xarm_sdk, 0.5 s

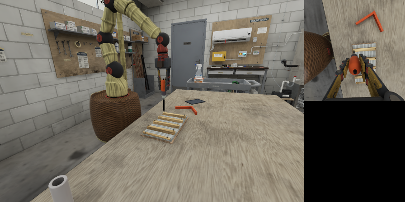R 413 -2 966, 2 0 -100, 100 -8 2, 33. Base. Camera 712 -817 1141, -41 86 -29, 91 42 -3
arm.set_servo_cartesian([412.6, -2.2, 966.4, 179.1, -0.1, 85.2])
arm.set_gripper_position(216)
base.move(0.0, 0.0, 0.0)

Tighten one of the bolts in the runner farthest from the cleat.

arm.set_servo_cartesian([412.2, 0.0, 963.6, 179.1, -0.2, 85.2])
arm.set_gripper_position(154)
